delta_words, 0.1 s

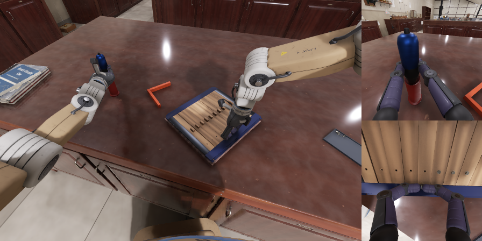R 196 524 360, 0 100 1, 76 -1 65, 3, tips 0 -11 128, 0 9 128. L -315 400 637, -7 16 98, 100 -4 8, 17, tips 0 -7 151, 0 -40 157. Base. Head -8 50. Camera 548, 0 77 64, 100 0 0

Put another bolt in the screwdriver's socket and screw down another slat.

R right 0 close 3t500503499i500498499 L right 0 tipaway 0 close 15t502446453i498570479 B500500500
